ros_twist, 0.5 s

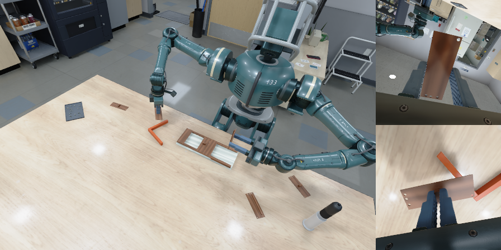R 290 -435 843, 0 0 -100, 77 64 0, 7. L 399 25 999, 0 -100 0, 99 0 -17, 38. Base. Camera 978 73 1612, -64 -29 -71, -49 87 9

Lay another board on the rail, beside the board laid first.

right_twist: {linear: {x: 0.000, y: 0.000, z: 0.000}, angular: {x: 0.00, y: 0.00, z: 0.00}}
right_gripper: {position: 0.000}
left_twist: {linear: {x: -0.022, y: -0.002, z: -0.046}, angular: {x: 0.42, y: -0.48, z: -0.03}}
left_gripper: {position: 0.034}
cmd_vel: {linear: {x: 0.000, y: 0.000}, angular: {z: 0.000}}
